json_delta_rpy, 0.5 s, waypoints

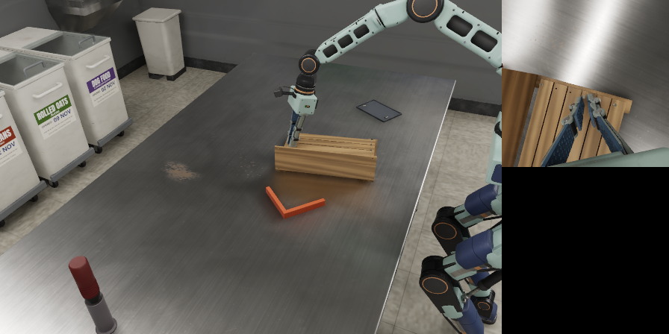R 690 86 41, 16 15 -98, 67 -75 -1, 12. Base. Camera 193 1237 859, 41 -70 -59, -88 -46 -6

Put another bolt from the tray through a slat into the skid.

{"arm": {"position": {"x": -0.4, "y": -0.9, "z": 4.8}, "rotation": {"roll": 0.3, "pitch": 0.3, "yaw": 0.0}, "grip": 0.08}, "base": {"forward": 0.0, "left": -0.1, "turn_left": 0.0}}
